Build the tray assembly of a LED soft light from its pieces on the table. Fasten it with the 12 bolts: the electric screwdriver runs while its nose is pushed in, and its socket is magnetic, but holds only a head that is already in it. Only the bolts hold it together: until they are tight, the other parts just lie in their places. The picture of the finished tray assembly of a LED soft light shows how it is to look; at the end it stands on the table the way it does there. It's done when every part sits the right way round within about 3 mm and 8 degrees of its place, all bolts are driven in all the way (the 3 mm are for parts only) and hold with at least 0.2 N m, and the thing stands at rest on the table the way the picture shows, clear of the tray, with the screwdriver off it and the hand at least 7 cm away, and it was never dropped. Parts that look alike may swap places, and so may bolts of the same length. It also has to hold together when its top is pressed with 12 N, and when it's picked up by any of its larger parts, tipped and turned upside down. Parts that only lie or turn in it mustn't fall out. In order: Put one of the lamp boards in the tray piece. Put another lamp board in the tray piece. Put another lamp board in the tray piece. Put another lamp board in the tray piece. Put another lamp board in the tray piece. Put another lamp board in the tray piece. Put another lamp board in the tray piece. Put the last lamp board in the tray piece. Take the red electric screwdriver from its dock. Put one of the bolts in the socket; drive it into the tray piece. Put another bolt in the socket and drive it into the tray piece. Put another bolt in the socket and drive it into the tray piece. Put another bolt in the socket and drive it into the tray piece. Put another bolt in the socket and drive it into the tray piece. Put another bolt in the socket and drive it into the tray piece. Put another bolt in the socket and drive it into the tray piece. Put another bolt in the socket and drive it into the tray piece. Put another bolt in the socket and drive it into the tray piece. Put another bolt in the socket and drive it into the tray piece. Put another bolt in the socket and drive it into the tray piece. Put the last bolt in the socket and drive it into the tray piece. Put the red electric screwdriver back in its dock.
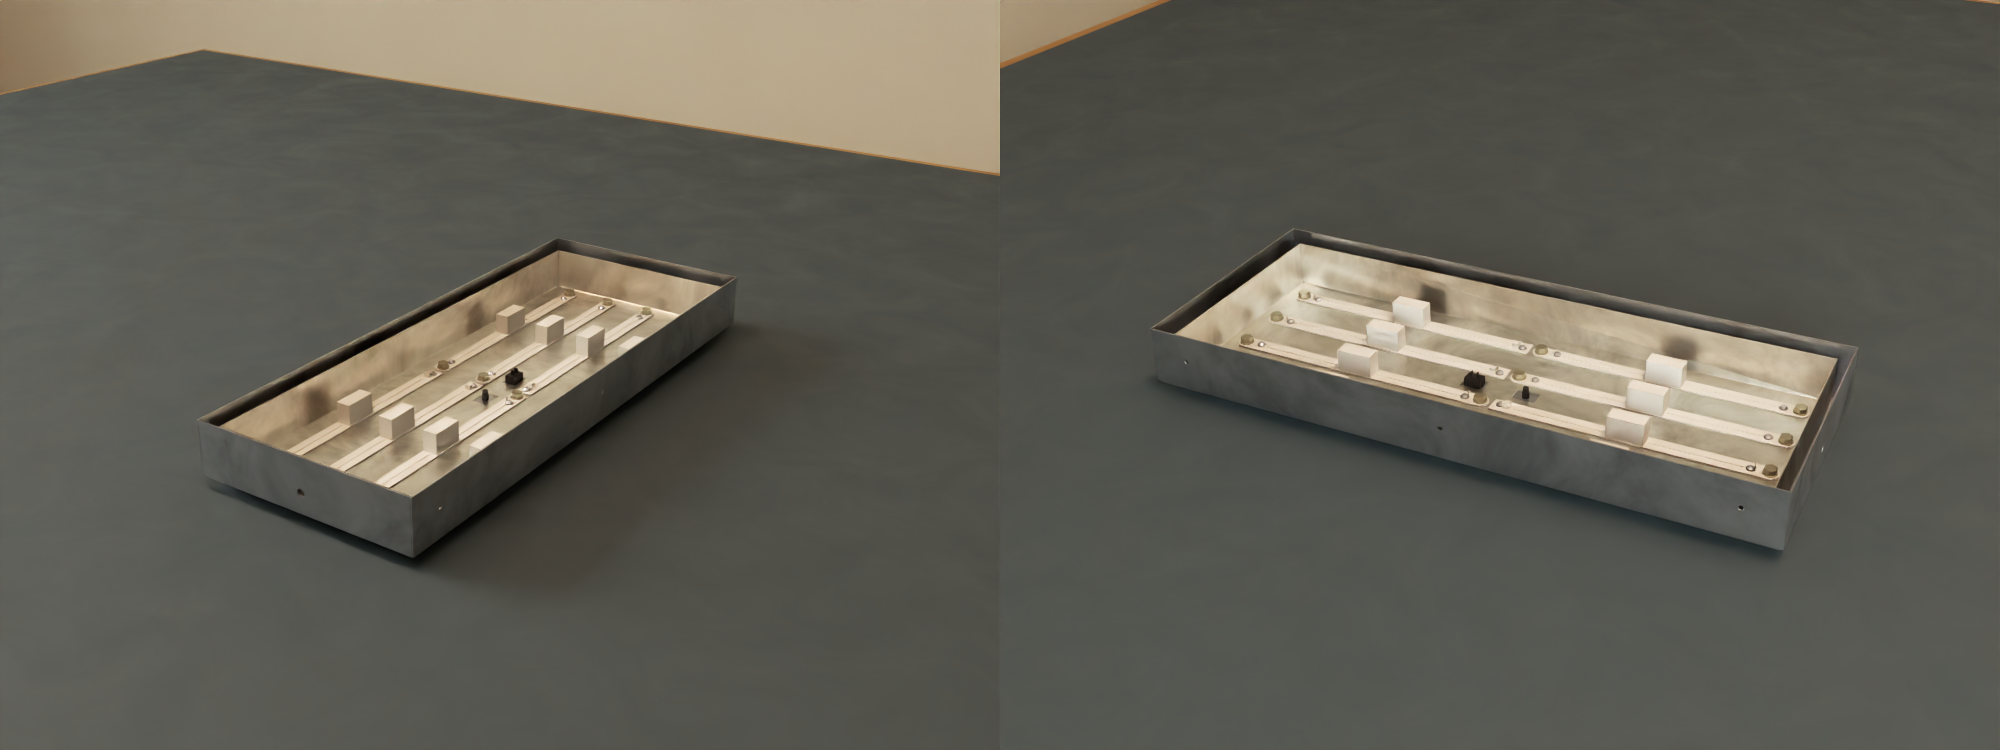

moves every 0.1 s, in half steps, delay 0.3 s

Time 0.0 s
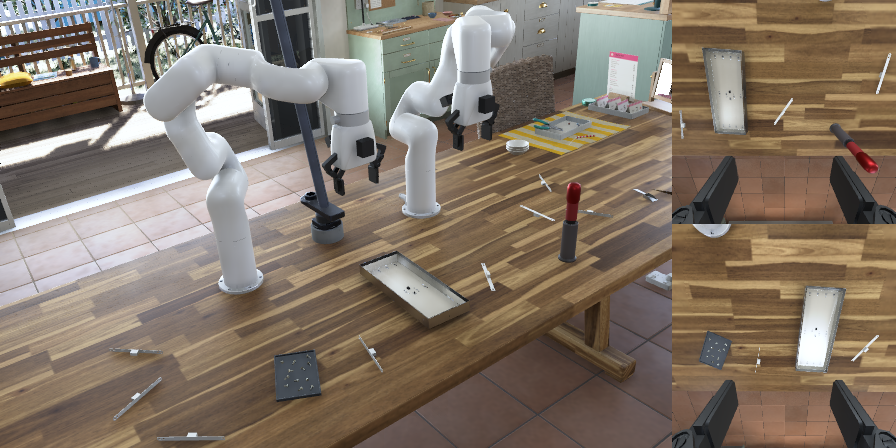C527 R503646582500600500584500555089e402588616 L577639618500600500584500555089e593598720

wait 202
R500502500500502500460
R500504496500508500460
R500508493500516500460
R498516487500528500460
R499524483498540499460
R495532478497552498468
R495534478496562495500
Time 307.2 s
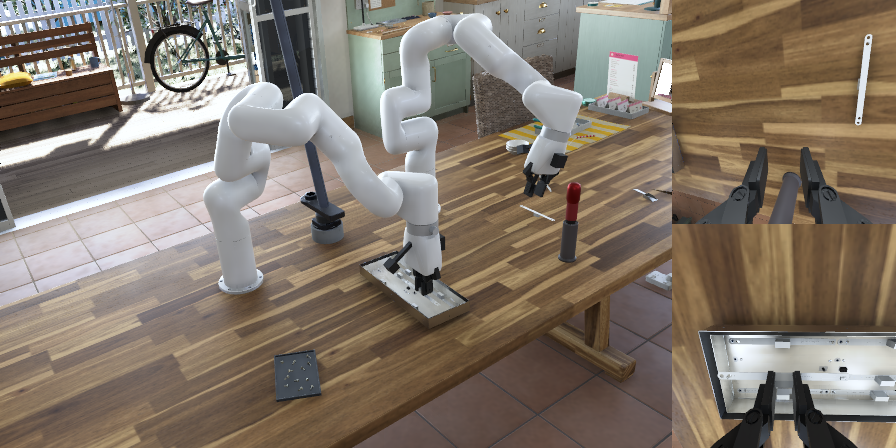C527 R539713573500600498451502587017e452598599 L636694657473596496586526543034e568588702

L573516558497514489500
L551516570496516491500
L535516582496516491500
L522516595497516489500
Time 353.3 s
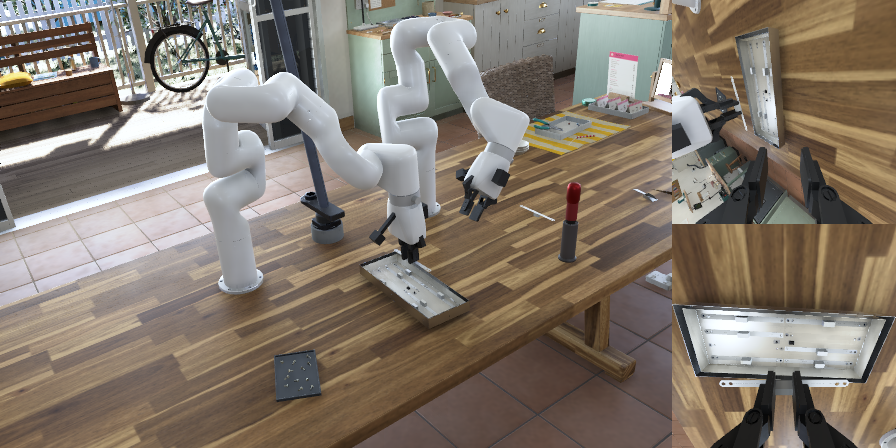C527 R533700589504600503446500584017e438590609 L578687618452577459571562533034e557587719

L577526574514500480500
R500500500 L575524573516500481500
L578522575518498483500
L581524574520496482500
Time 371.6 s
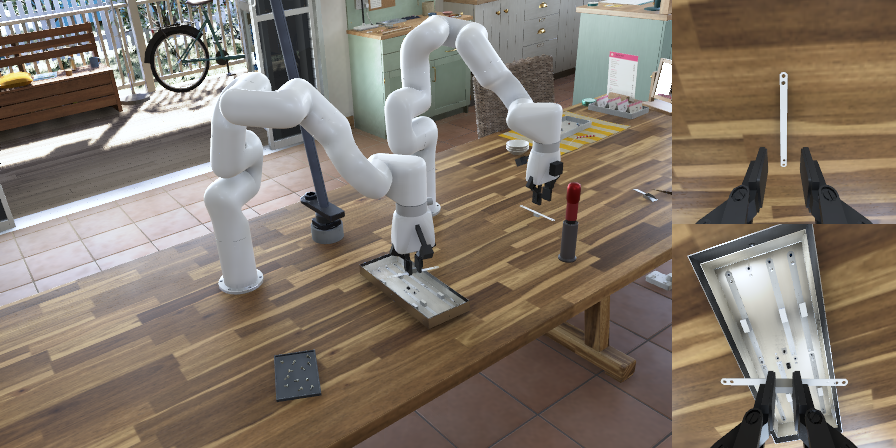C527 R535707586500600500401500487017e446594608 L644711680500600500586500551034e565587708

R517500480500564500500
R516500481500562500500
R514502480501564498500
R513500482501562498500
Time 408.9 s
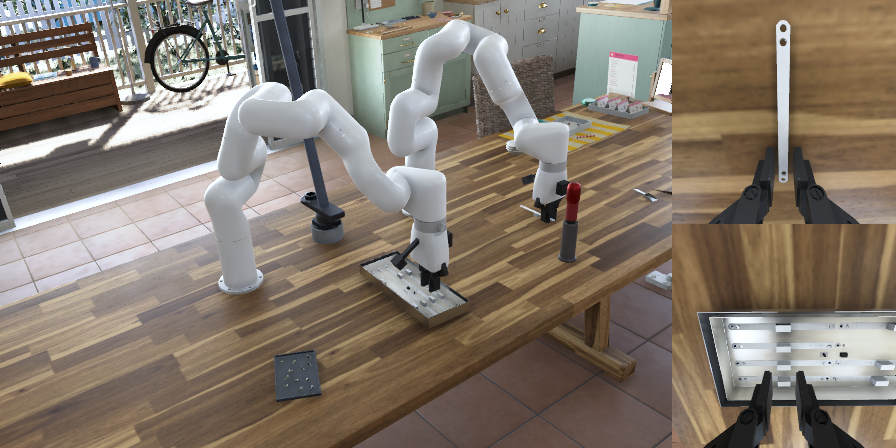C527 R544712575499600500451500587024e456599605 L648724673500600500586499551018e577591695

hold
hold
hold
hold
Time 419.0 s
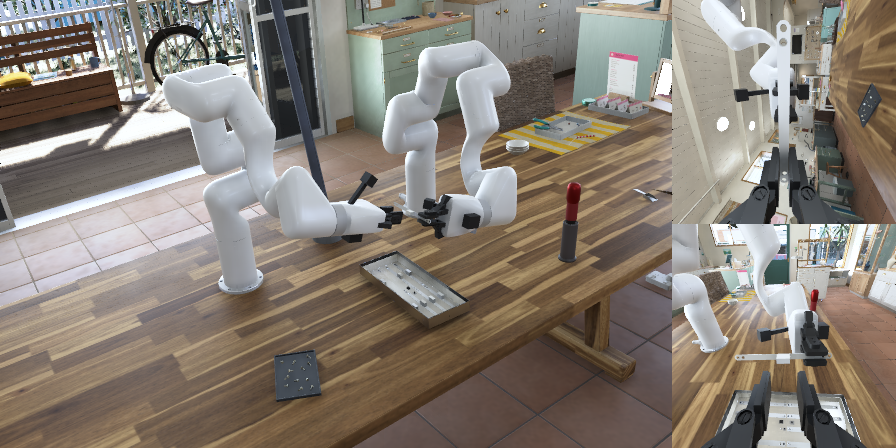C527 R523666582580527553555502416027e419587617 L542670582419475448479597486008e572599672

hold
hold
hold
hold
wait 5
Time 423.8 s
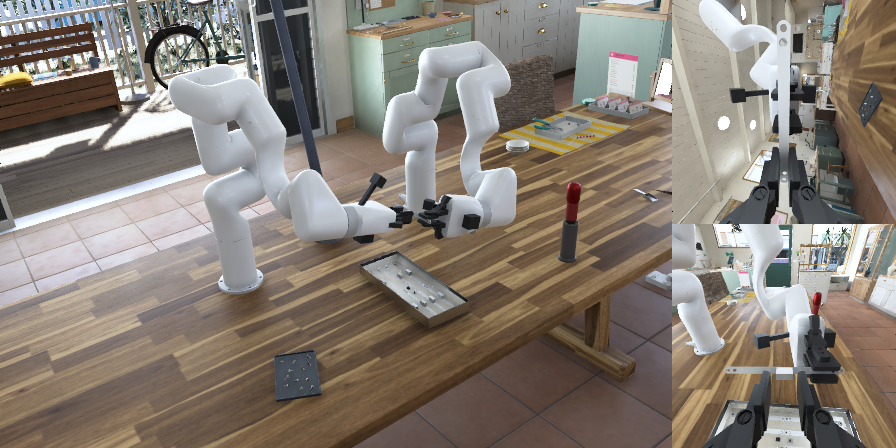C527 R530669587580525554556500417027e422587614 L542670581419474447478597486008e573599672

R503500502
hold
R500500500500500500482
hold
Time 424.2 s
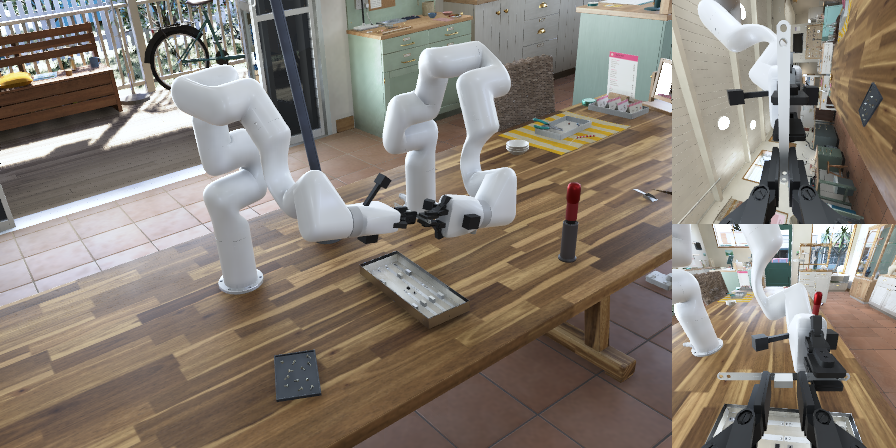C527 R532670588581525553555500417027e424587613 L542670582419474447478597486008e573599672

hold
hold
hold
hold
hold
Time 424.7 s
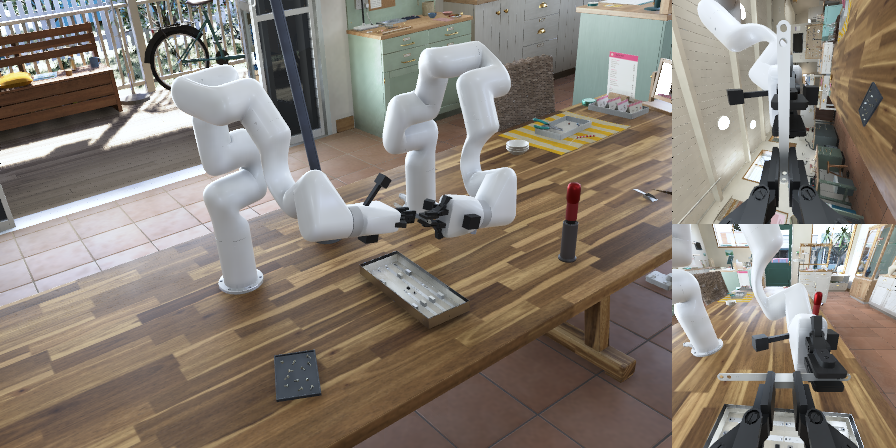C527 R532670588581525554555500417018e424587613 L543670581419474447478597486008e573599672

hold
hold
hold
hold
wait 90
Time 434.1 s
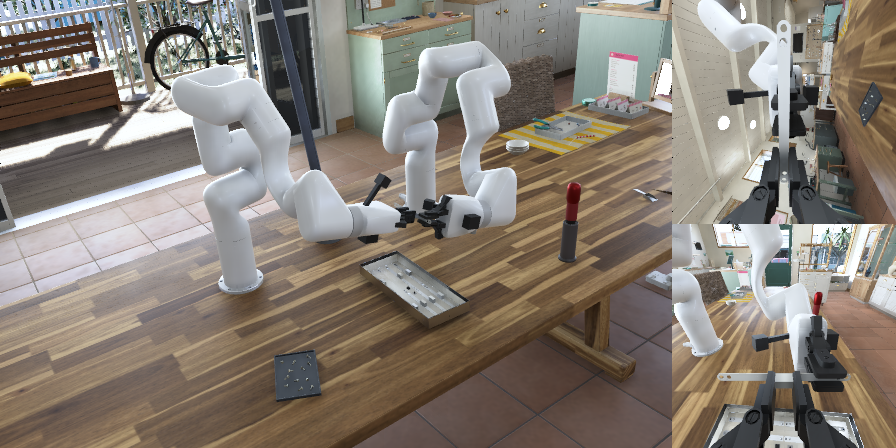C527 R532670588581525554555500417017e424587613 L542670581419474447478597486008e573599672

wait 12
L499500502500500500514
hold
hold
hold
L503500499
L507502504
R497500501502500501500 L515504509501500498500
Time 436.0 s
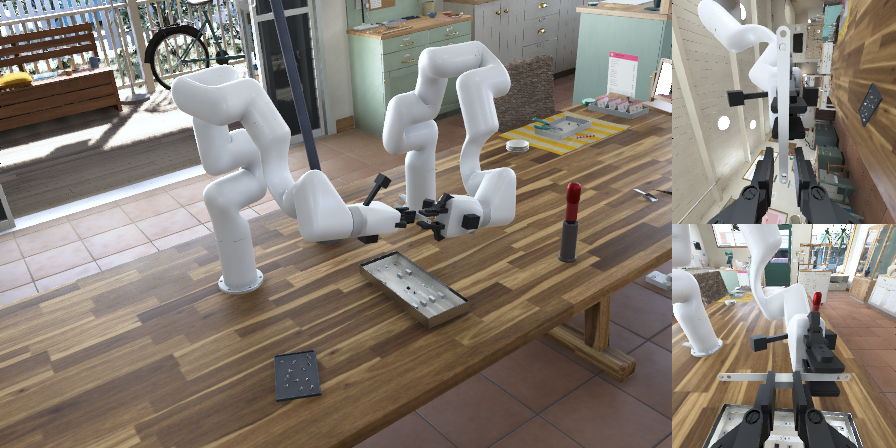C527 R532670588581525553555500417017e424587613 L542670582419474447478597486022e573599672

R492498498 L529506518500500496500
R490498494502502504500 L541504525496498491500
R487502495507504511500 L551504535491496480500
R486506496514506520500 L559500542485496470530
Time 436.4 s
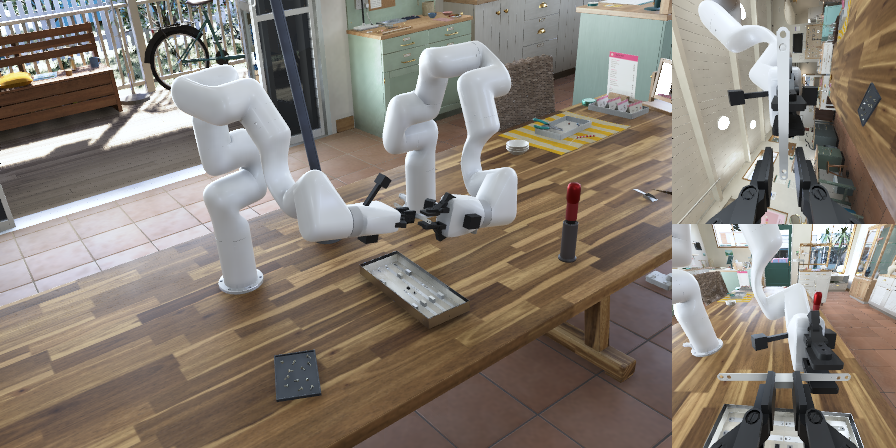C527 R532670588581525554555501417017e423587614 L544670583419475447479597486022e573599673

R486512496522510530500 L573496549478494459500
R493518500527512540500 L575490554472494450500
R502522504532516547500 L569486556467496445500
R512524507536518552500 L571484557465500442500
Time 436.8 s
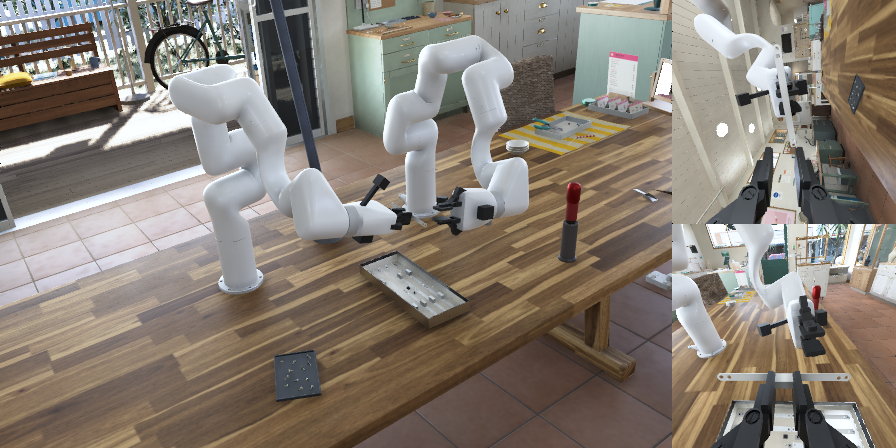C527 R529670587580530553551514415017e421587616 L556671591417484446497597477022e574595680

R516526505538522553500 L574484556465504442500
R517526503537524555500 L575484557465506442500
R520526502539526556500 L576482560466510440500
R518526501537526555500 L572482559468514441500
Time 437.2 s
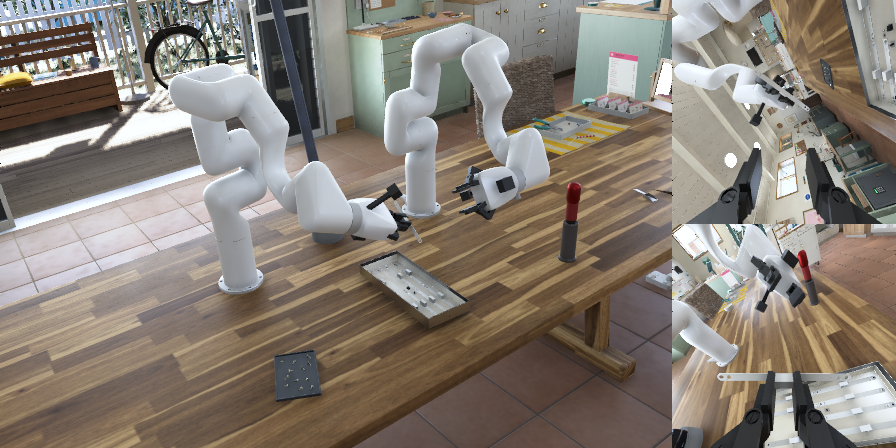C527 R530676588573544553529550418017e423587615 L572668603417505445535582455053e570590693

R517526503533528555500 L573482558470516442500
R518524501532532556500 L575482557471518443500
R515524507530534555500 L575482557476522443500
R510522506525536555500 L574484559478526443500
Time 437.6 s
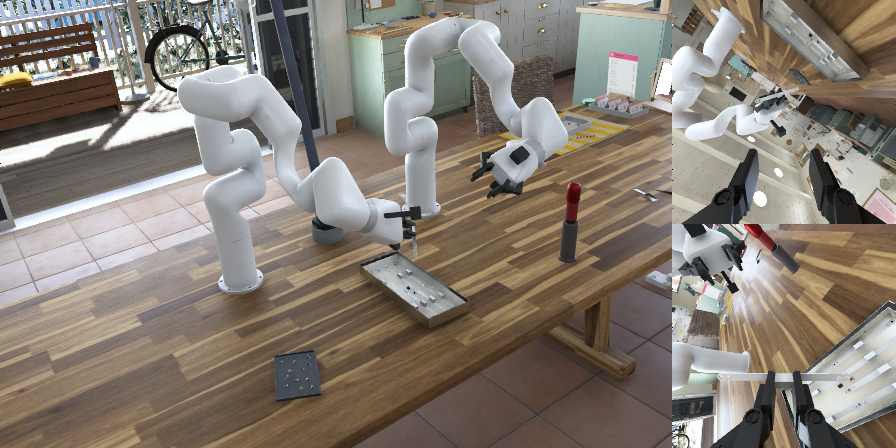C527 R533681588563556554493573432017e427588612 L586665615419524447558552437052e567588700

R507522509520538552500 L573482558483528443500
R501526510516542551500 L573482558487528443500
R495526513512542549500 L569482553491530445500
R491524518509544547500 L567484547495532446500
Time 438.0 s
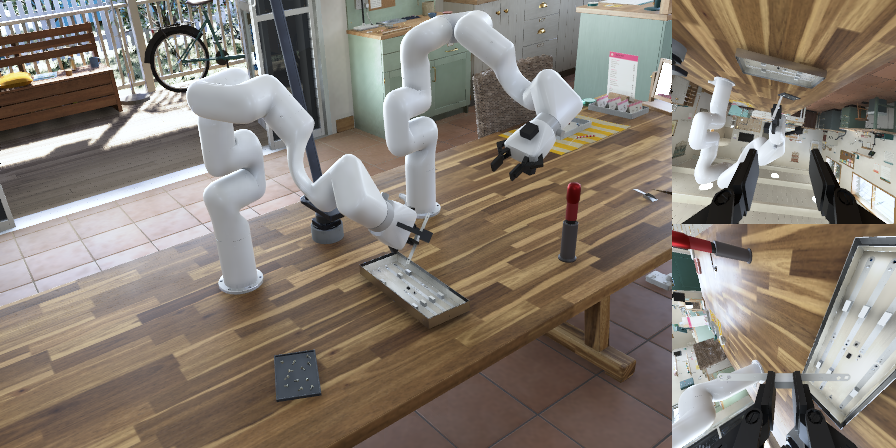C527 R536686589551568553448573457017e432589609 L601661627426547451560512421052e564587706

R487526518504548547500 L572482543498534445500
R484524519499550544500 L570484531503534448500
R480522518496552542500 L565488509508536449500
R475524522493554538500 L560488482508538449500
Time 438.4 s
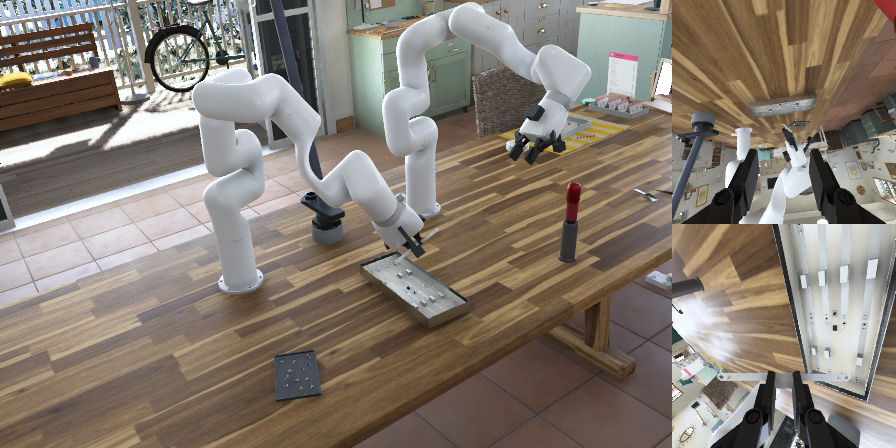C527 R535692593538581545412547490017e433589611 L619657641444574462537481409052e561587710

R473526521491554534500 L550494455510540452500
R472526520489556533500 L542496434513542454500
R475524522488558532500 L532500419514544457500
R476526521487558529500 L527502420514542462500
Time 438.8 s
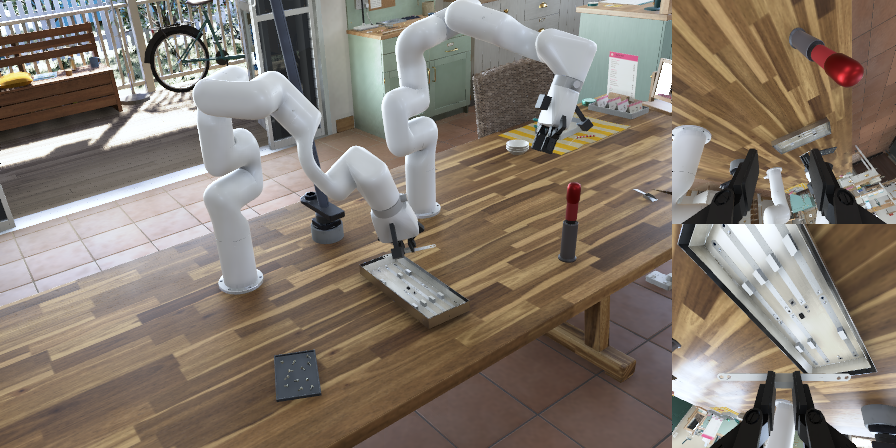C527 R531697596528591531405522521017e431588614 L631655642464590476508477403052e561587709

R480524518486558527500 L520504428514536469500
R481526516487556522500 L515502444512528477500
R487530513489548519500 L511500462508520484500
R492534509492538514500 L506500478503512490500
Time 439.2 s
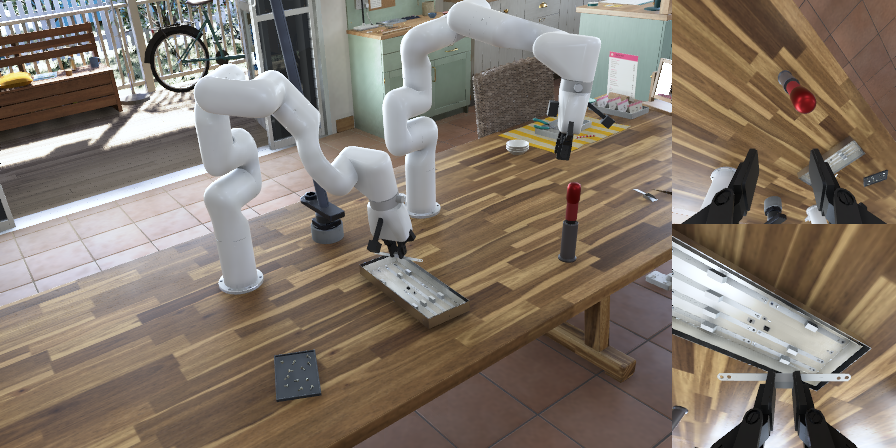C527 R525703601514598512422504562017e431588616 L640655627490599494469491405052e566588699

R498532508494528510500
R499528506496518507500
R500518500
R502510501500502500500
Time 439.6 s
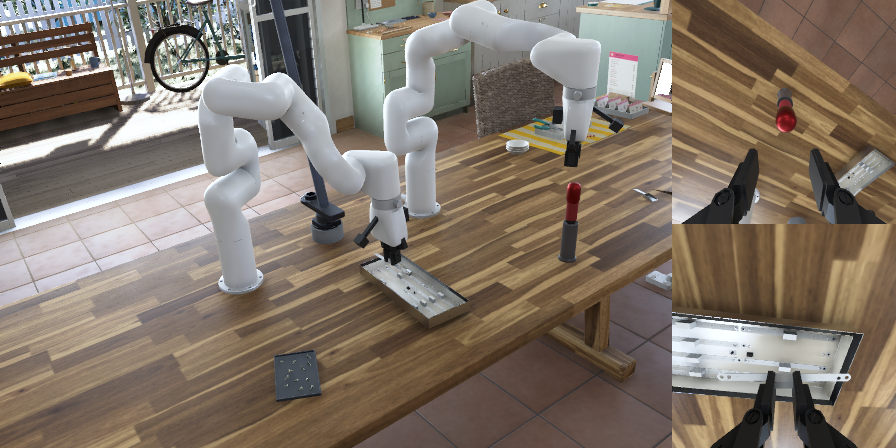C527 R523709603503600501446501584017e436589615 L642655619500600500456500410052e567589696

hold
hold
hold
hold
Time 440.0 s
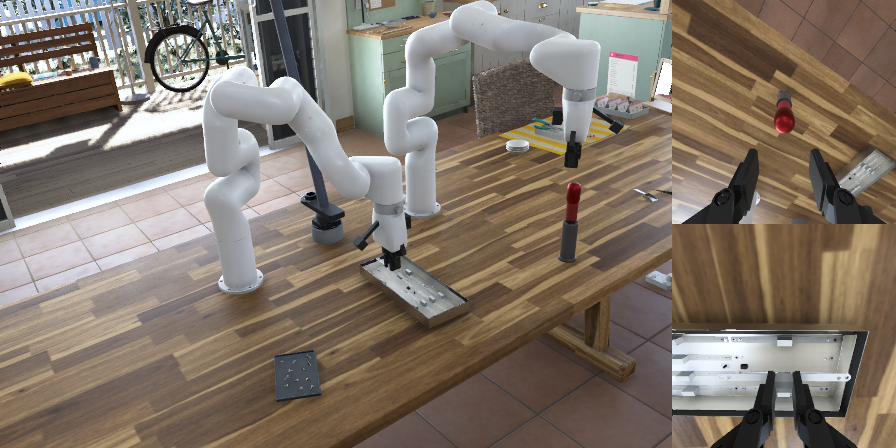C527 R523713604501600500451501587017e438590614 L642655619500600500457500410052e567589696

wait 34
R500506500
R498512499
R498522499
R500528500
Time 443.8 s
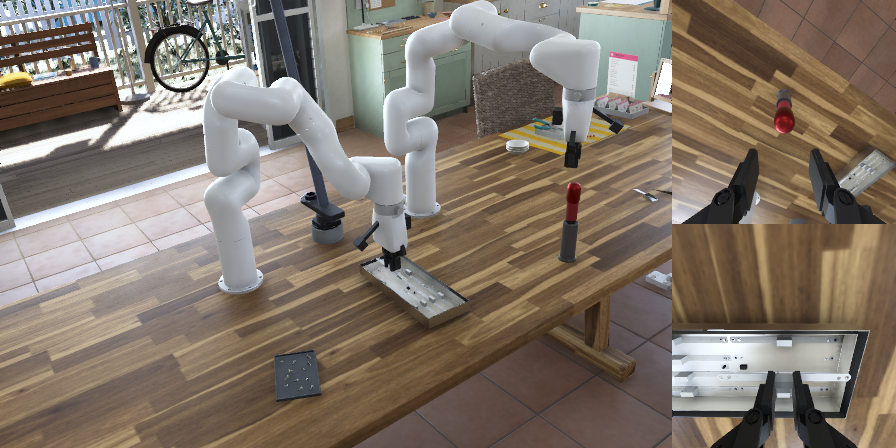C527 R523713604501600500451501587017e438590614 L642655619500600500457500410052e567589696

R500530500
R500526500
R500522500
R501514498
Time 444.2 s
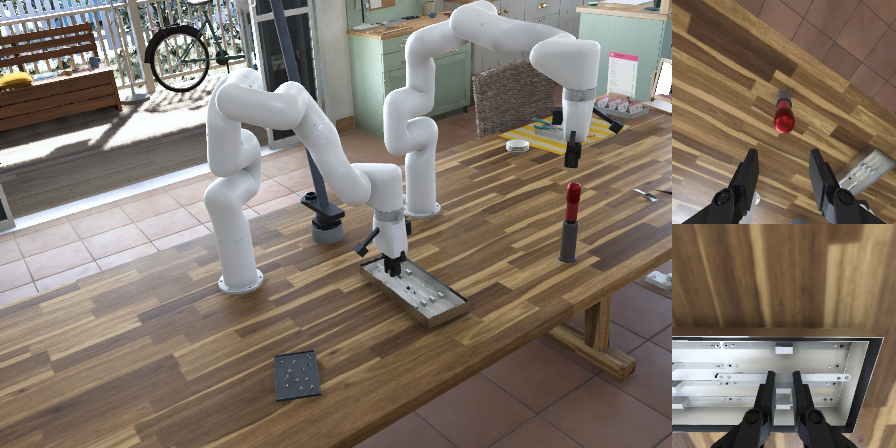C527 R523718604501600500451500587017e441591612 L642655619500600500457500410052e567589696

R499510497
hold
R500504500
hold
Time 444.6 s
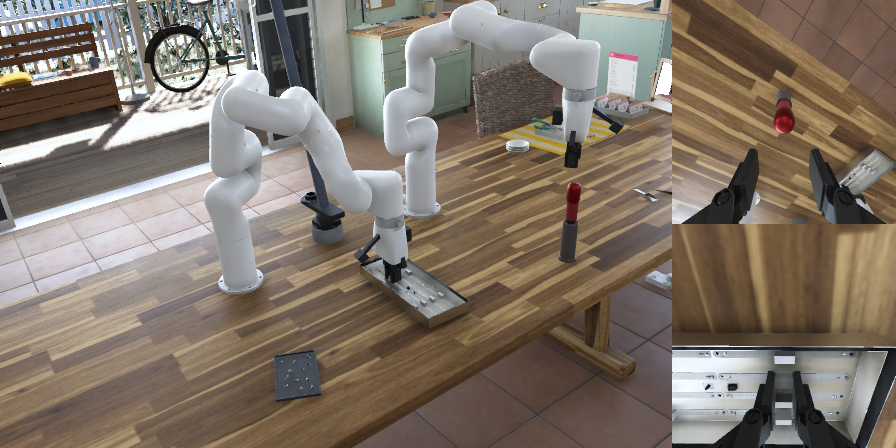C527 R523722604501600500451501587017e444592611 L642655619500600500457500410052e567589696

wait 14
R501502498500500500515
R501502498500500500507
hold
hold
R499498502
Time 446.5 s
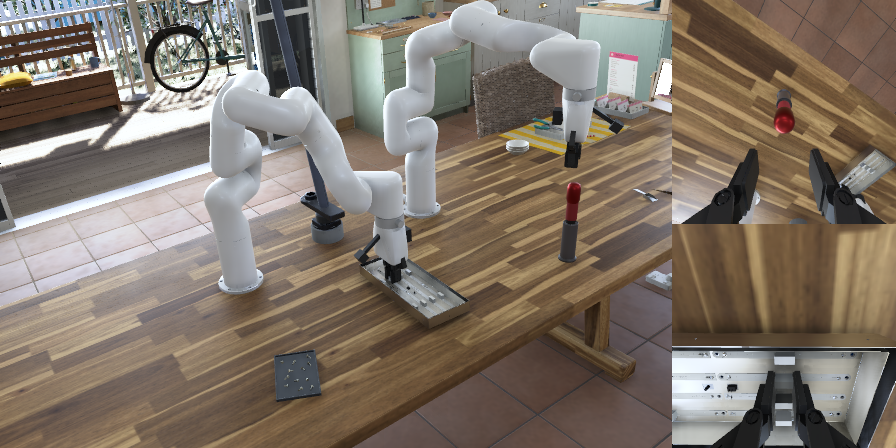C527 R523722604501600500451501587018e445592611 L642655619500600500457500410052e567589696

R499490502
R500476500
R500460500
R500454500
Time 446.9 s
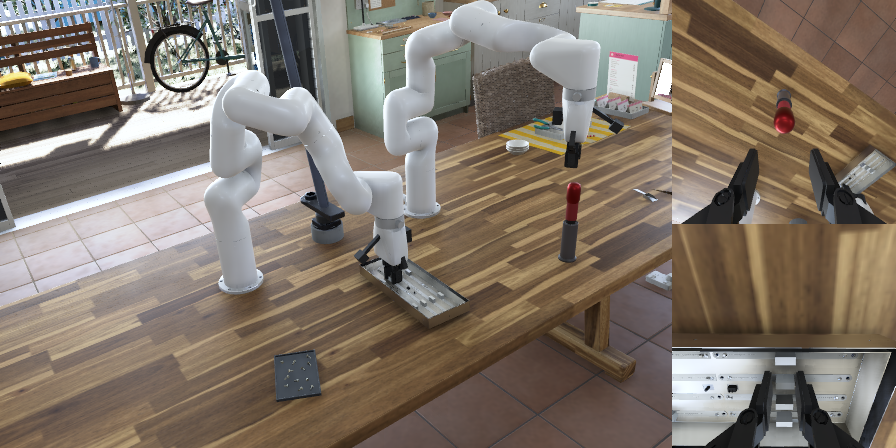C527 R523722604501600500451501587024e444592611 L642655619500600500457500410052e567589696

R500462500
R499476502
R499488502
hold
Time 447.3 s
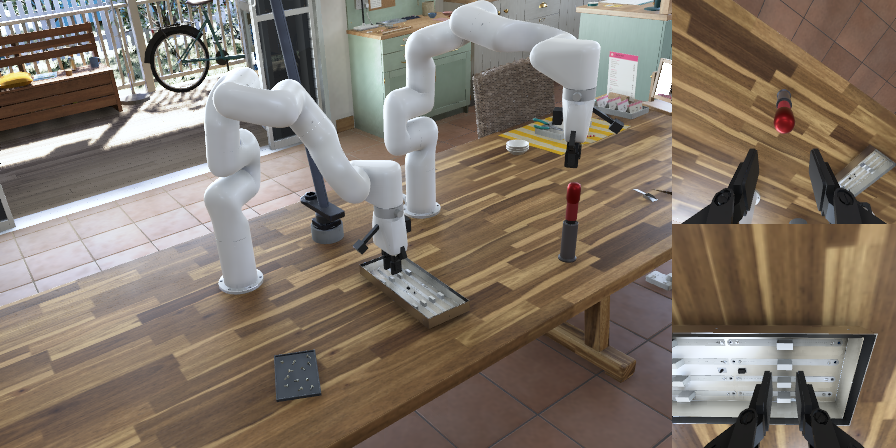C527 R523714604502600500451501587024e439590613 L642655619500600500457500410052e567589696

hold
hold
hold
hold
hold
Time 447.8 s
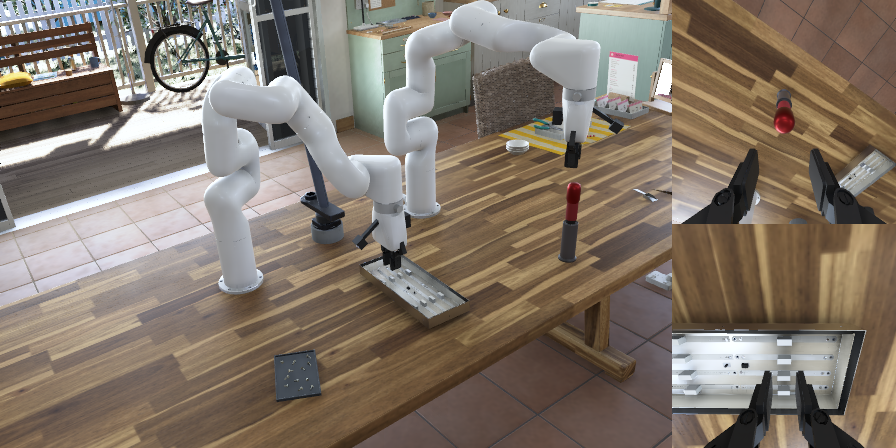C527 R522712604501600500451501587024e437590614 L642655619500600500457500410052e567589696

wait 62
R500500500500500500503 L501500498
R497500493 L504508498
R490500485501502503500 L504520498
R481500470499506506500 L507542497
R471500455496510507500 L510558495
R459498436491516511500 L505570496
R449496425489522514500 L502568497
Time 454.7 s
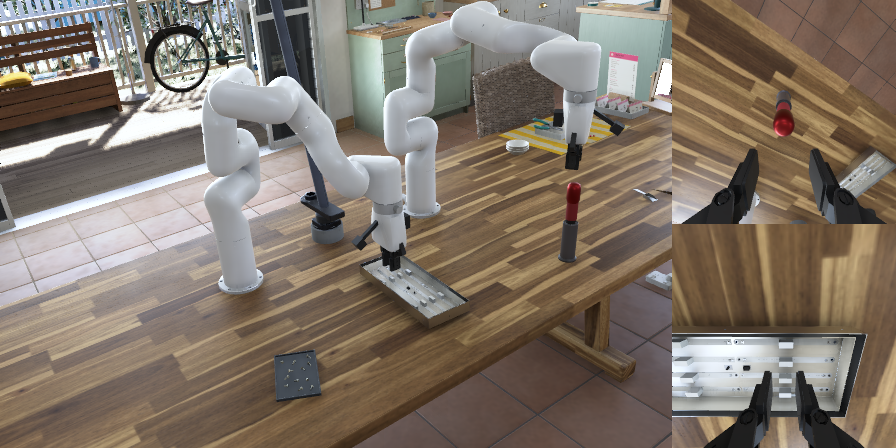C527 R521712601500600500452500588024e436589614 L642658619500600500456500410052e568589695

R450492421489524514500 L500560496
R446492416487524513500 L499554497
R447494414487522513500 L501536498
R448498412489520514500 L502524501
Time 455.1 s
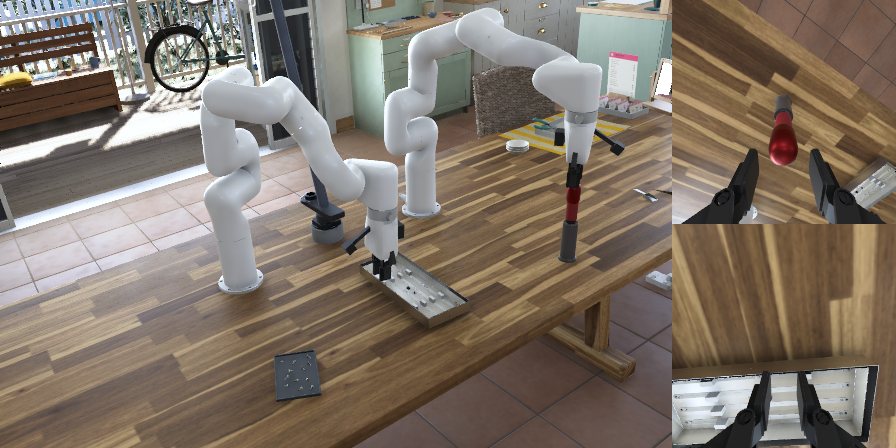C527 R512711587491599494464502593027e434589613 L644672618500600500457500410052e570590692

R450500412492516514500 L502514501
R453500411493512512500 L502506501500500500460
R455506412498508511500 L500502500500500500460
R455512408501506510500 L500500500500500500460
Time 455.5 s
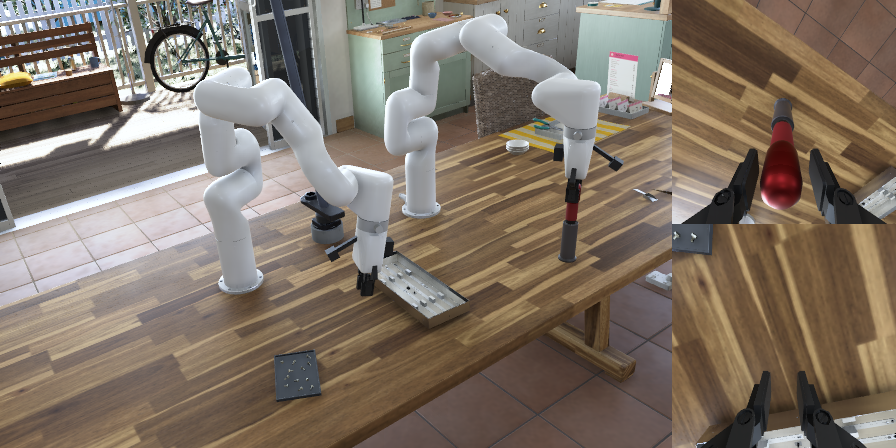C527 R502710571481598489477507597027e433589611 L644679618500600500456500410052e571591691

R456516406504502509500
R454518405507500509500 L500498500500500500460
R456516406507502509500 L500500500500500500465
R461512414507502509500
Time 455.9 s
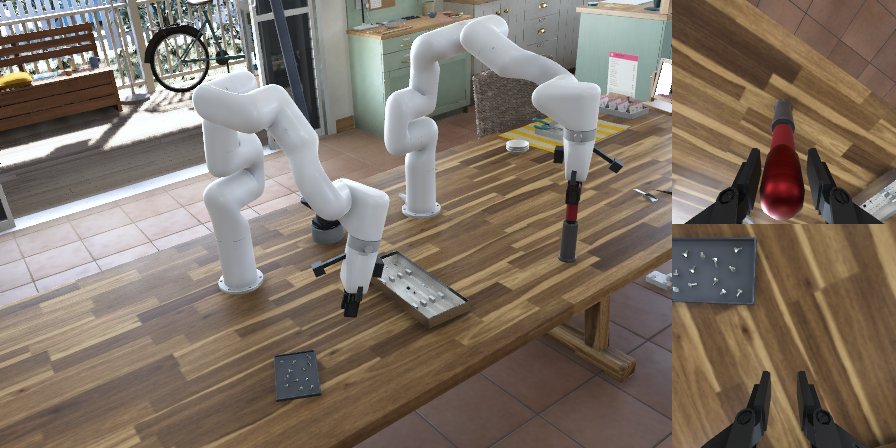C527 R491712549472595489483507598027e438591603 L644680618500600500457500410038e571591691

R465510426503502507500
R470508438501502505500
R480506460500502504500
R488502477498502503500
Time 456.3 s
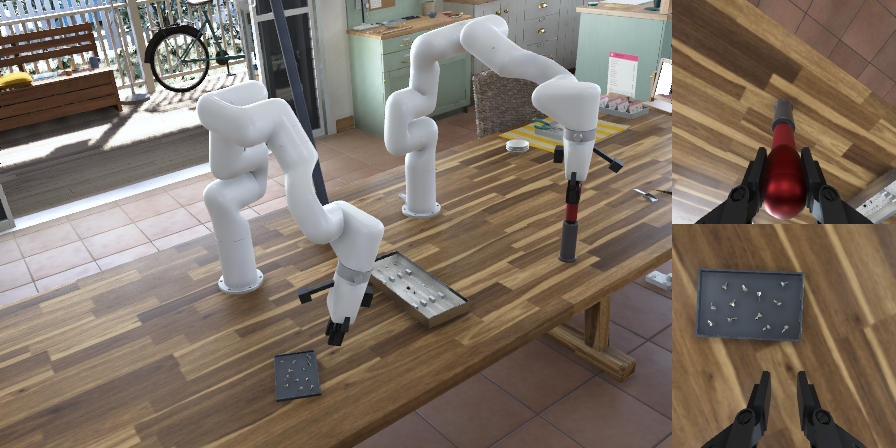C527 R481715529466594494484500599027e442596594 L644680618500600500457500410035e571591691

R495500490
hold
hold
hold
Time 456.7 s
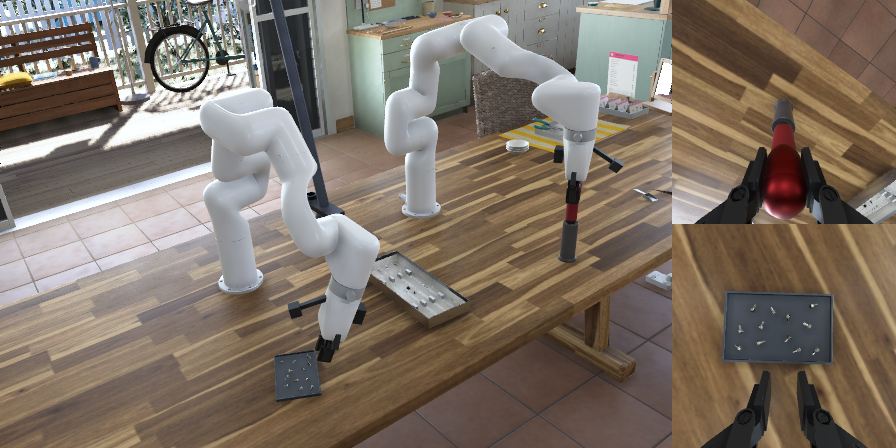C527 R477716521463593495486500599027e444598591 L644680618500600500457500410035e571591691

R502500501
hold
hold
hold
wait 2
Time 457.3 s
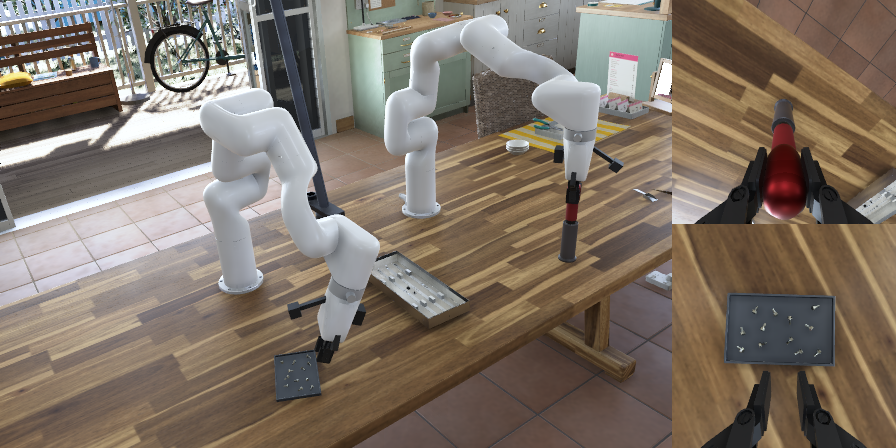C527 R477716521463593495486500599027e444598591 L644680618500600500457500410035e571591691

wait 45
R500500500500498500483 L498496499
R500500500503492499500 L498488499
R498498499506484501500 L500474500
R494498499509474501500 L501454498
R489496498512462500500 L504436498
R484494500515452502500 L503420495500498500500
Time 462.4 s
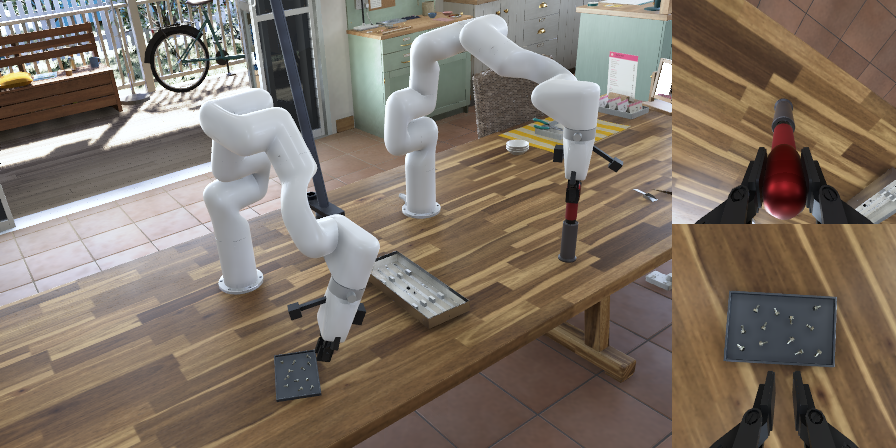C527 R477716521463593494481499598013e443598591 L644679618500600500457500410035e571591691

R486490501515446502500 L505416491502498501500
R483490501517442503500 L505412487503498499500
R483488501516440505500 L502414485503496499500
R485486505514440504500 L492422481502494501500
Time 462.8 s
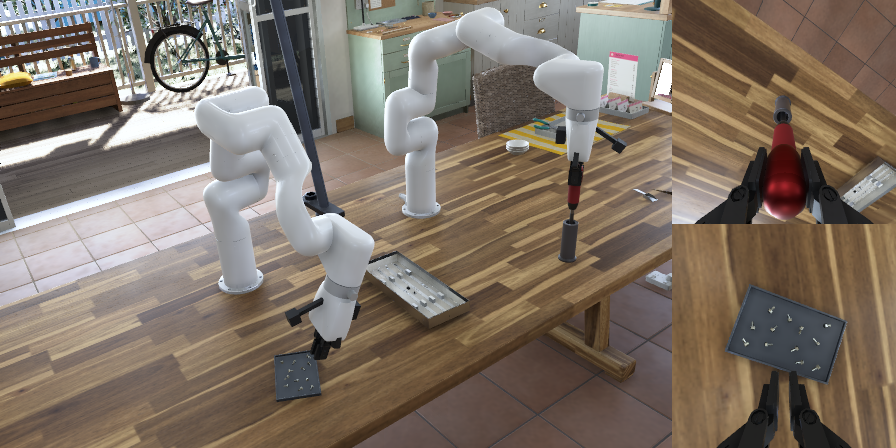C527 R474714521464593491448488585010e440596592 L644663617500600500457500410035e570590693

R484486504514442504500 L477440479502492501500
R482486503515442507500 L456458471502490501500
R482486503514440508500 L437478462503486499500
R482488503514440508500 L422500455503482499500
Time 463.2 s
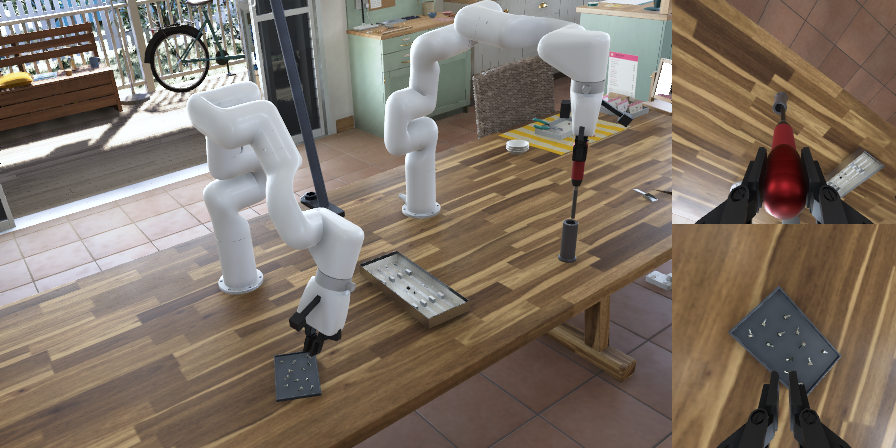C527 R471712522466593487420479556010e437594595 L643648614499600501461501408035e571591691

R480490502515440509500 L410512455500480500500
R481490500515440509500 L405514457500478500500
R482492499517440510500 L404514458500478500500
R483496497517440510500 L403514460500482500500
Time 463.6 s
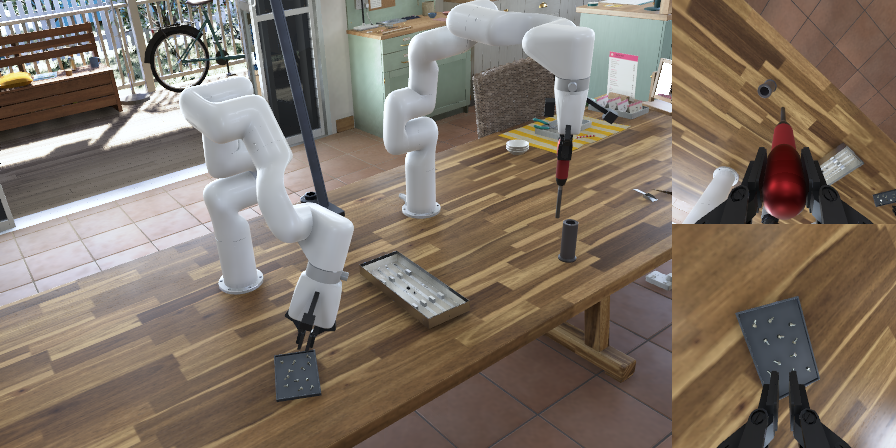C527 R467709522467593482406469513010e432591599 L629645605499600503472502404035e568590690

R486498496519438511500 L402514465500482500500
R490498494519438511500 L400510468500482500500
R488502493519438511500 L402510474500482500500
R487502490522438511500 L398512476498482499500
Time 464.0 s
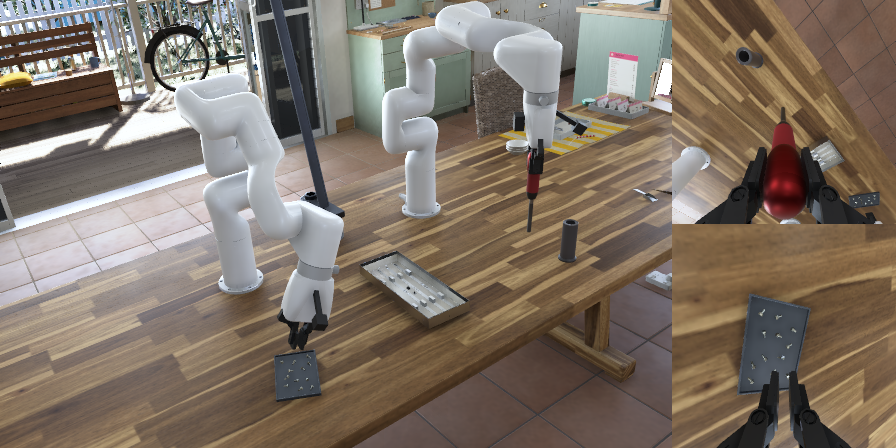C527 R463708522469593479416463460010e429590602 L605649596499600503488503401035e563589692

R489504491522438511500 L395512477498484499500
R492504490522438511500 L394512478498484499500
R492508490521438512500 L397516480500484500500
R492506486519438511500 L395516481500484500500
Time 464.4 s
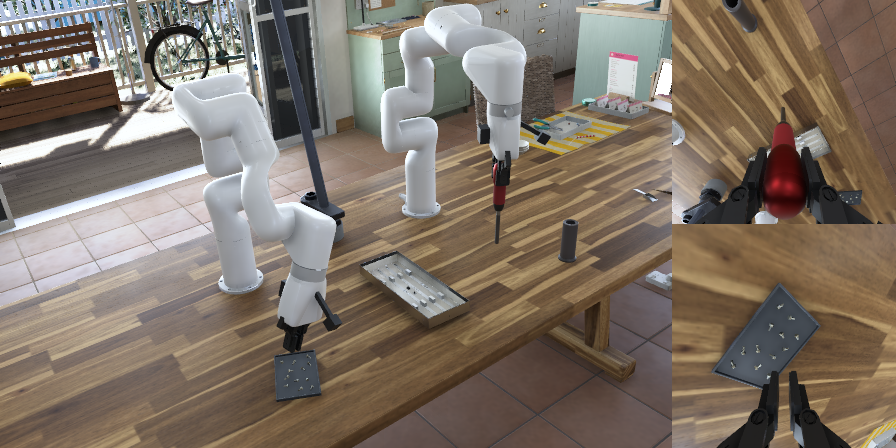C527 R461708520471594480448467422010e428590601 L583651590500600502502502400035e559589693

R491506488522438511500 L395520481498484499500
R491506488520438510500 L397526480497484501500
R488506488520438510500 L405534480497484501500
R489506491520438510500 L416540480498484499500
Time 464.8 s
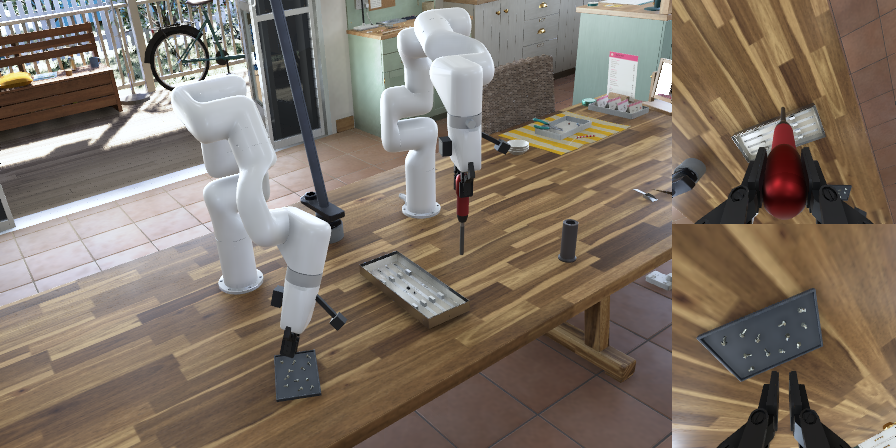C527 R459710517472594481492478403010e428590599 L560655586500600501515501401035e556589692

R490504489516442508500 L430542484500484500500
R488512493514450508500 L451540489499486502500
R487518495510460506500 L470534496499490502500
R490520497507472504500 L489522498500492500500
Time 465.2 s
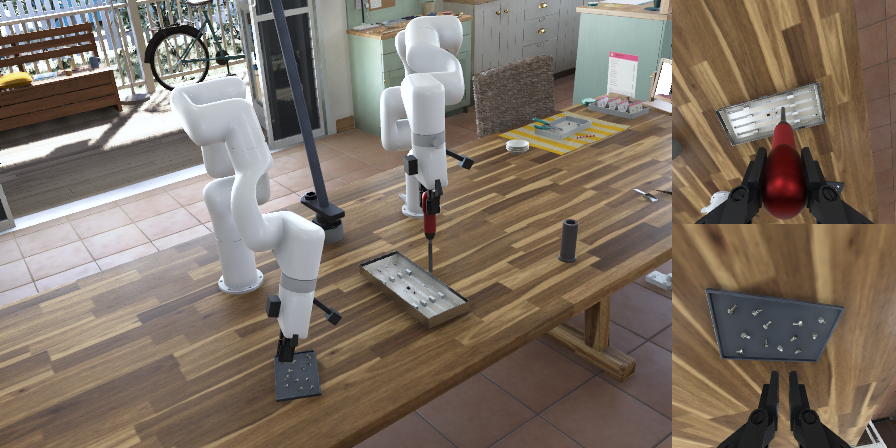C527 R456711515474595483538493408010e428591597 L542664582500600501527501404035e554590687

R491516495503484502500 L498510499
R495516497 L503502499
R495510497
hold
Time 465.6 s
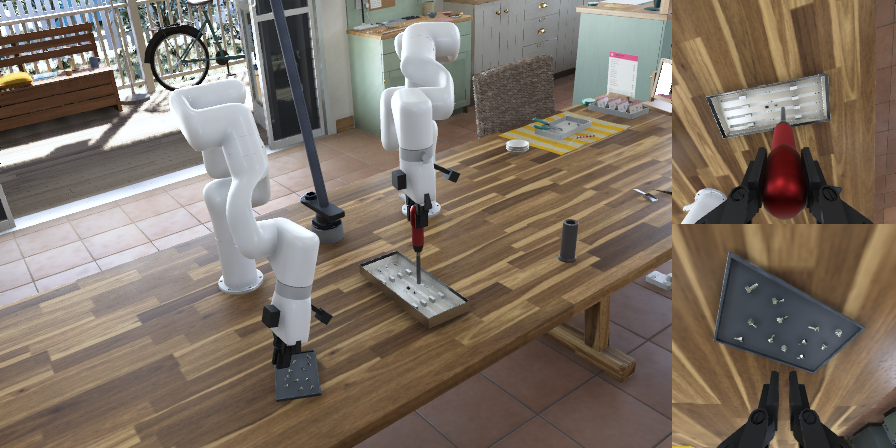C527 R454715514475595482558500418010e428592595 L538670581500600500533500405035e554591685

hold
L500498500
hold
R500500500
hold
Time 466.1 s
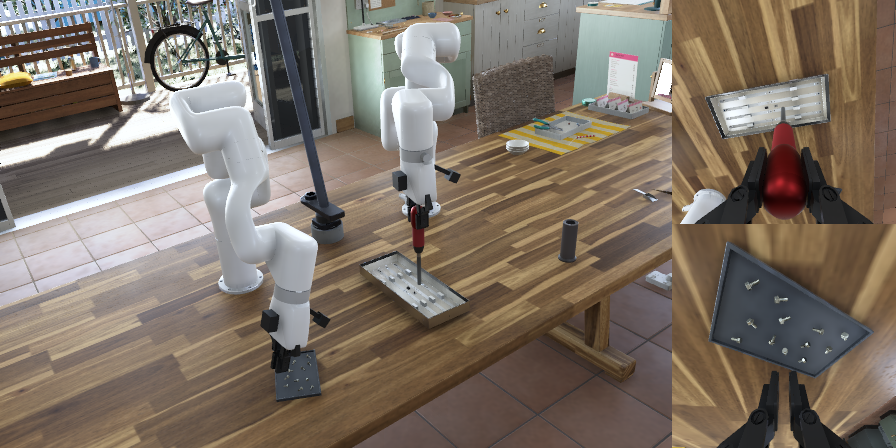C527 R454716514475595482558500418010e428592594 L538670581500600500532500405035e554591685

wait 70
R502504501 L500498500498502499500
R503510502 L500500500498510499500
R505518503 L501500503500524500500
R507526504 L503500507500538500500
R505526503 L504500512499550502500
R502520501 L502498520497556501500
R499512497 L502500524497558501500
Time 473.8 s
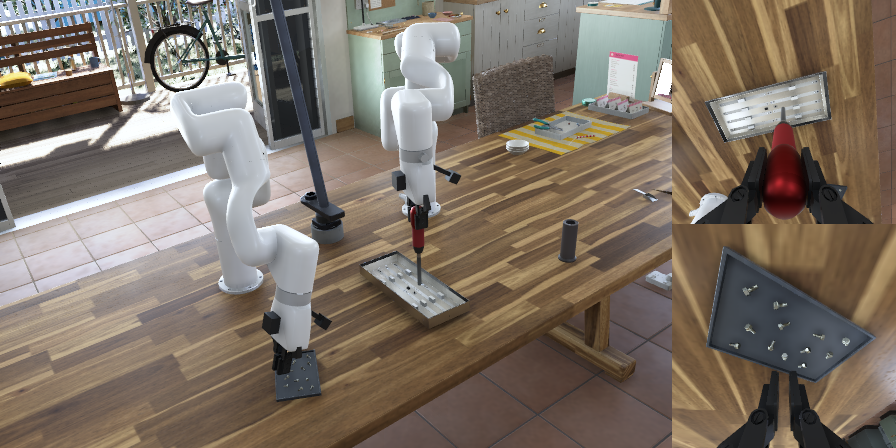C527 R455719514475595482558500418010e429593592 L538670582500600500520500402035e554590686

R499508497 L502496524497560501500
R498504499 L505500522498560499500
R498502499 L502500515498562499500
R498504499 L500504507498560499500
